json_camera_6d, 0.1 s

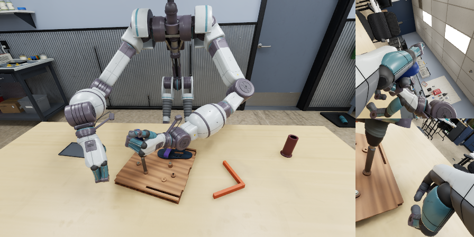R -280 221 613, 3 85 52, 42 46 -78, 2, tips 24 42 133, 27 74 135, 9 54 93. L -204 56 565, -94 -33 -11, 7 -50 86, 0, tips 86 -117 98, 31 -42 88, 7 -42 72. Base. Camera 550, -3 -85 -52
{"right": {"position": [-0.280, 0.221, 0.613], "rotation": [0.905, -0.242, 0.349, 0.424, 0.459, -0.781], "gripper": 0.002, "thumb": [0.024, 0.042, 0.133], "index": [0.027, 0.074, 0.135], "middle": [0.009, 0.054, 0.093]}, "left": {"position": [-0.204, 0.056, 0.565], "rotation": [0.337, -0.800, -0.496, 0.074, -0.503, 0.861], "gripper": 0.000, "thumb": [0.086, -0.117, 0.098], "index": [0.031, -0.042, 0.088], "middle": [0.007, -0.042, 0.072]}, "base": [0.000, 0.000, 0.000]}

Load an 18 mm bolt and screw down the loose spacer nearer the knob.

{"right": {"position": [-0.279, 0.221, 0.613], "rotation": [0.905, -0.243, 0.348, 0.423, 0.460, -0.781], "gripper": 0.001, "thumb": [0.024, 0.042, 0.133], "index": [0.027, 0.074, 0.135], "middle": [0.009, 0.054, 0.093]}, "left": {"position": [-0.203, 0.060, 0.567], "rotation": [0.347, -0.795, -0.497, 0.074, -0.505, 0.860], "gripper": 0.000, "thumb": [0.084, -0.118, 0.098], "index": [0.032, -0.042, 0.081], "middle": [0.008, -0.045, 0.070]}, "base": [0.000, 0.000, 0.000]}
